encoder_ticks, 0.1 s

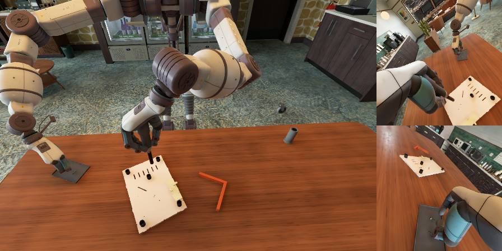R joints 82 69 -109 77 -43 30 109, 634 -522 812, 0 1 -100, 70 71 1, 5, tips 24 40 134, 27 76 135, 8 54 93. L joints 70 15 -48 81 66 -82 -27, 755 -79 1085, 4 6 -100, -26 96 5, 17, tips 23 -38 152, 34 -81 154, 8 -70 152. Torso joints 555. Base. Camera 1112 38 1487, -73 3 -68, 5 100 -2
2979,2828,812,2926,1553,2395,3287,5,24,40,134,27,76,135,8,54,93,2844,2214,1505,2966,2799,1115,1738,17,23,-38,152,34,-81,154,8,-70,152,555,0,0,2048

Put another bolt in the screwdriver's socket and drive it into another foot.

2979,2827,812,2925,1553,2396,3288,4,24,40,134,27,76,135,8,54,93,2845,2215,1505,2967,2800,1114,1739,2,26,-68,141,30,-60,146,8,-63,149,555,0,0,2048
